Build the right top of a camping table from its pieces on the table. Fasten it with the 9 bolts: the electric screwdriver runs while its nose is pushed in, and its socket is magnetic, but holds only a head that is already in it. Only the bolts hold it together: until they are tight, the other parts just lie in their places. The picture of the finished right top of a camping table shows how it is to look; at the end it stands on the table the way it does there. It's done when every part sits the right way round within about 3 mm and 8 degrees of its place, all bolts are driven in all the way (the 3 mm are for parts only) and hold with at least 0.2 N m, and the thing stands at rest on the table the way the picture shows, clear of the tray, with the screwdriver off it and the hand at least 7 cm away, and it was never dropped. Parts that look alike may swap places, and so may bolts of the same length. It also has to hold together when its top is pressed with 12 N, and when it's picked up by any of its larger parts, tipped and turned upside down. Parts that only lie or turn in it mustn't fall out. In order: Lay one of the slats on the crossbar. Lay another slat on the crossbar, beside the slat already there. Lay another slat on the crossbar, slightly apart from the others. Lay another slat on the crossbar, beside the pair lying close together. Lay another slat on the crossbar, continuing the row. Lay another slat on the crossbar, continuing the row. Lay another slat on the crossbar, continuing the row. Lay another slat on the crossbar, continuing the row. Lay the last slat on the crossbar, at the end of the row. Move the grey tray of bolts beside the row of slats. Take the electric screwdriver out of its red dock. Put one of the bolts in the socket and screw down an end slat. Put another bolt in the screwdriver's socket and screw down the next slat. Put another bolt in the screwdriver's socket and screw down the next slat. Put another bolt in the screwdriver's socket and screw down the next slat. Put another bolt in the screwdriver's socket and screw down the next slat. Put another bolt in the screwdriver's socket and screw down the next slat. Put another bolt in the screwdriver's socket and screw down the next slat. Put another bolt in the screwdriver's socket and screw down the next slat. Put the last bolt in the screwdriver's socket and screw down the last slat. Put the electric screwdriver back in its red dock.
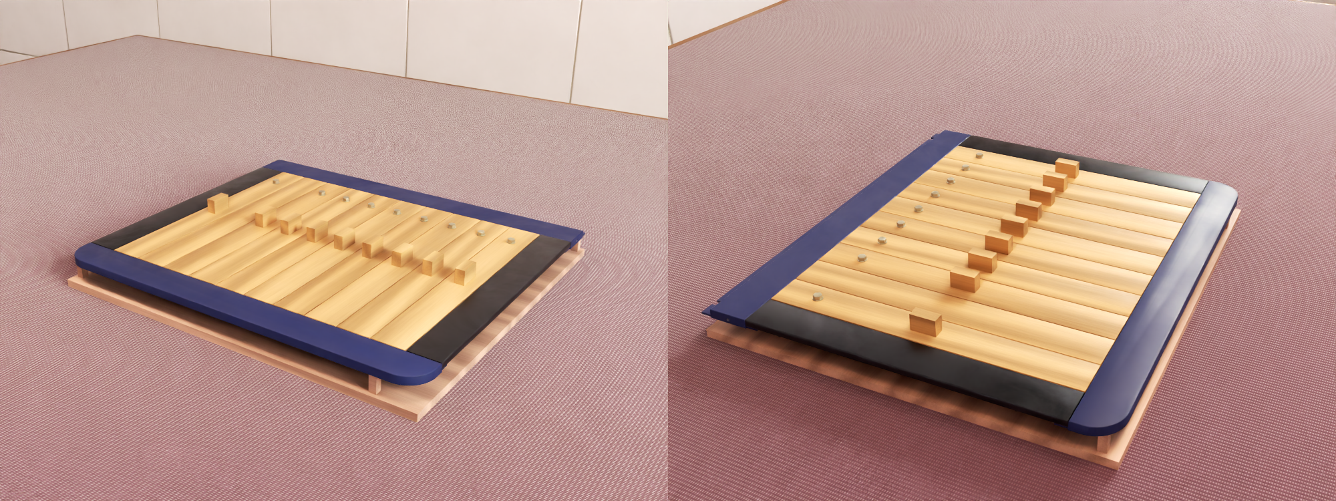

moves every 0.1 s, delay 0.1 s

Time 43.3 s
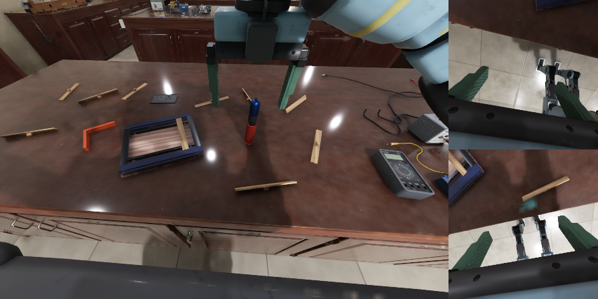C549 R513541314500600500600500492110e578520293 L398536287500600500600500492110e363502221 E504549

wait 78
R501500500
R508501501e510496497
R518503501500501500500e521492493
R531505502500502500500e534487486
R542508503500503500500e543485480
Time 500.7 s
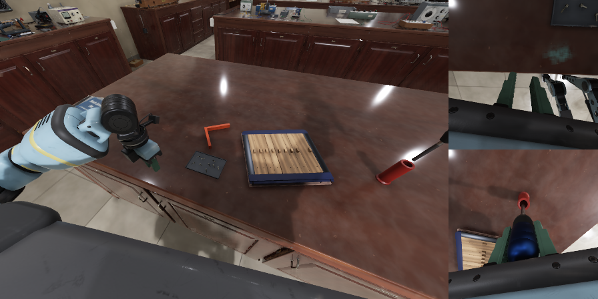C550 R656566324500600500547500412035e627532255 L444609326500600500581500442017e377571286 E512550

L538515526500520500500
L539515525501520499500
L541515526501521499500
L540514526500521500500
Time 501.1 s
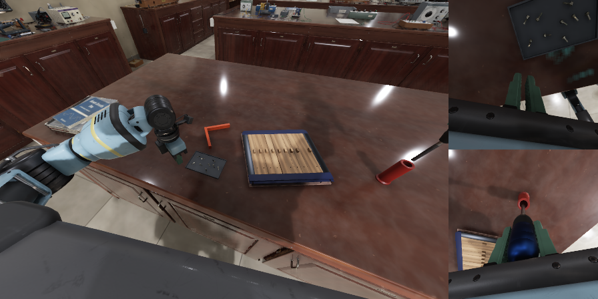C550 R656566324500600500547500412035e626532255 L461616337500600500559500420009e394575298 E512550

L539513526500520500500
L534513523501518499500
L529513520501516499500
L520512513501511499500
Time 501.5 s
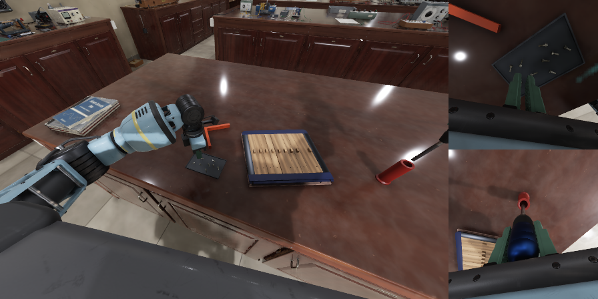C550 R656566324500600500547500412035e626532255 L477622348500600500533500406009e412576306 E512550

L510509506501505500500
L503505502
L500501501500500499500
hold
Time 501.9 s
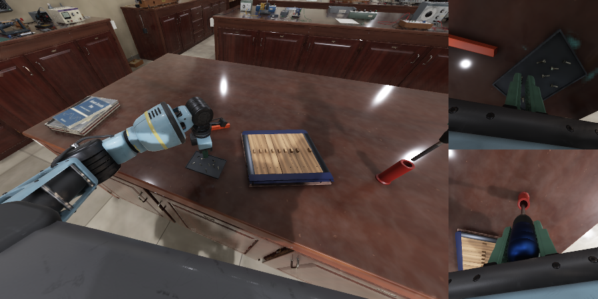C550 R656566324500600500547500412035e626532255 L482625350499600500526501403009e418577307 E512550

L499500500
hold
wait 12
L499503500
L498507499
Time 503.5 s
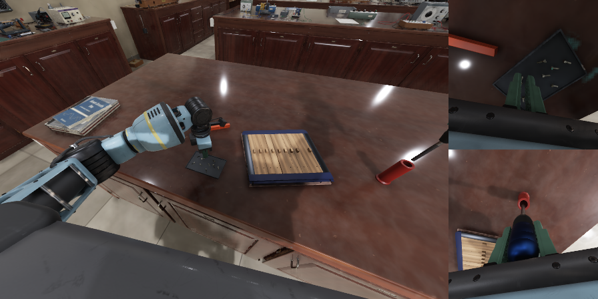C550 R656566324500600500547500412035e626532255 L482625350500600500526500403009e418577307 E512550

L497511499
L497512499500499501500
L498510499e499500499
L500506500
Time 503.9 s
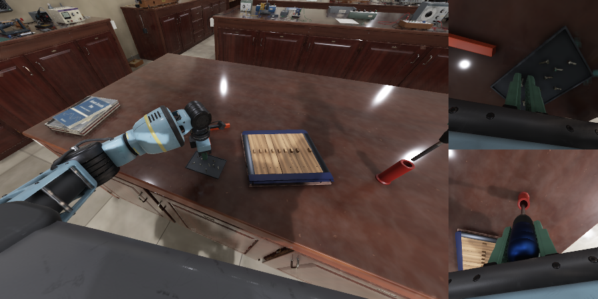C550 R656566324500600500547500412035e626532255 L481629350500600500527500404009e418579306 E512550

L500503501
hold
R500499500
L500503500500500500497
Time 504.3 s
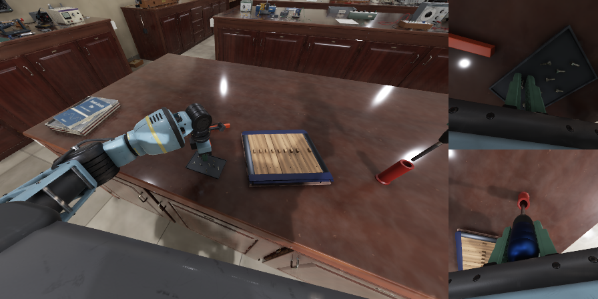C550 R656567324500600500547500412035e627532255 L481631351499600500527500404009e418578307 E512550

hold
hold
L499503500500500500497
hold
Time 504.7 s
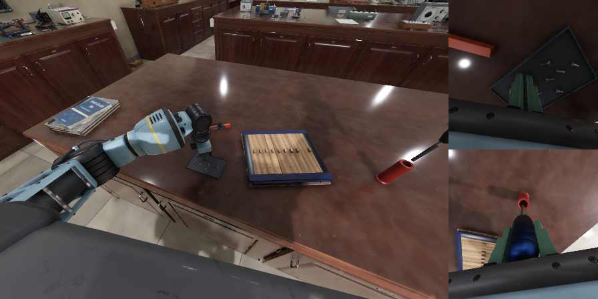C550 R656567324500600500547500412035e627532255 L481631350500600500527500404002e418578307 E512550

hold
L499503500500500500505
hold
hold
hold
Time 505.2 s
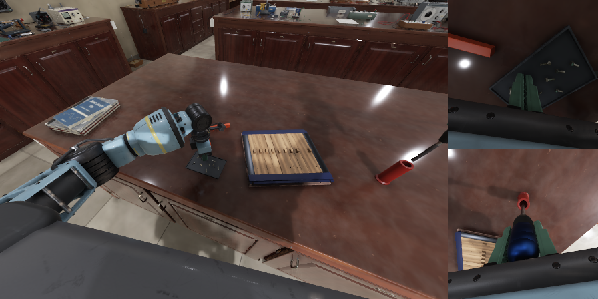C550 R656567324500600500547500412035e626532255 L481631350500600500527501404002e417578307 E512550

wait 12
L499502500
L499499500
L500495500
L501484500
L502475499500497499500
L508475500499488496500
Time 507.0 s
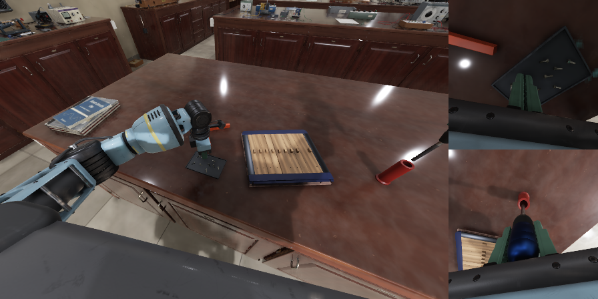C550 R656566324500600500547500412035e627532255 L481626350500600501527501404002e417577307 E512550

L517480500497477492500
L527488501495466489500
L534495501492457486500
L537498501489453485500
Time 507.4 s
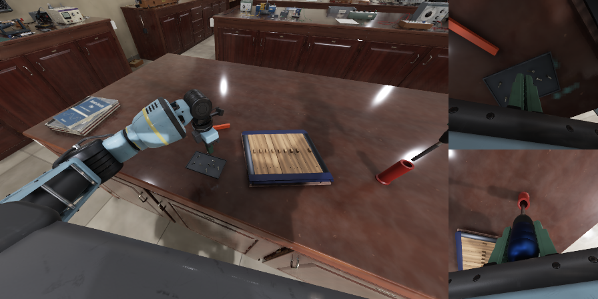C550 R656566324500600500547500412035e627532255 L490619350513599498562490423002e420577308 E512550

L536499502487452485500e514515495
L535498502484454485500
L534497501482458486500
L535498501479458487500
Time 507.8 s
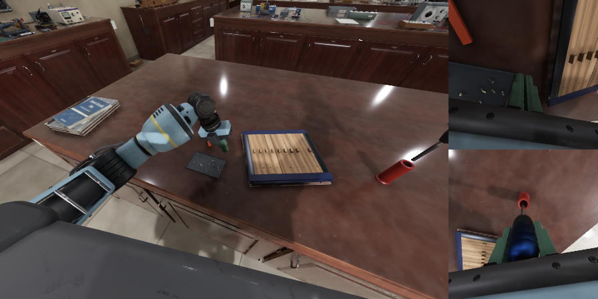C550 R656566324500600500547500412035e627532255 L505618351538592494591461485002e427584305 E512550

L536498502476458487500
L536497502473459486500
L535496502471460486500
L535496501468462487500e520511492
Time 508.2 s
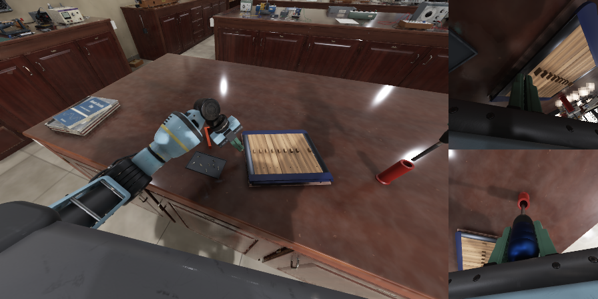C550 R656566324500600500547500412035e626532255 L521616352560579491569454555002e436590302 E512550

L535496500465465488500
L532498500466469489500
L528500501471474490500
L519502501480483493500
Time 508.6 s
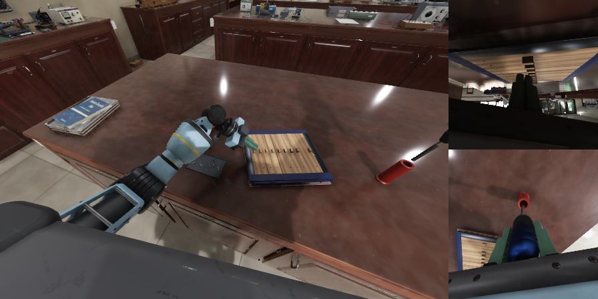C550 R656566324500600500547500412035e626532255 L536615352577563490524486596002e446595298 E512550

L510503501489491496500
hold
L500501500499499500500
hold
